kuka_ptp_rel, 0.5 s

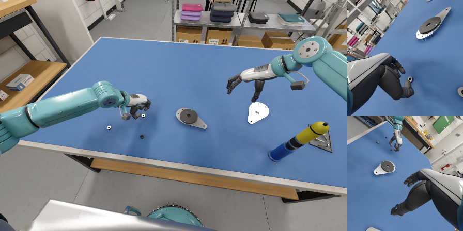R joints 79 39 -64 74 96 -69 -44, 596 -192 907, 1 0 -100, 34 94 0, 80, tips 16 1 126, 21 95 126, 4 97 125. L joints 57 52 -67 101 50 -48 22, 533 219 779, 0 0 -100, -87 49 0, 13, tips 17 -27 106, 17 -66 108, 6 -44 74. Torso joints 254. Base. Head 9 53. Camera 162 12 1300, 59 10 -80, 16 -99 0

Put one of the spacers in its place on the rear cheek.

R: PTP_REL {A1 0.01, A2 -0.05, A3 -0.01, A4 -0.09, A5 0.00, A6 -0.01, A7 -0.03}
R: GRIP(80.5)
L: PTP_REL {A1 -1.92, A2 -1.35, A3 -0.56, A4 -2.97, A5 -1.46, A6 2.77, A7 -0.69}
L: GRIP(12.8)
